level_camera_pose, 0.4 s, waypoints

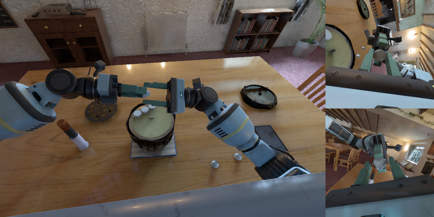R -50 300 325, -96 -26 -13, 2 -49 87, 46. L -66 296 325, 96 25 13, 28 -84 -46, 31. Base. Camera 629, 0 75 66, 100 0 0
R488575331404474487502451587046 L484574331596525513528416454031 B500500500

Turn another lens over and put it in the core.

R504584331401493487492450586051 L479579330587548514549423460021
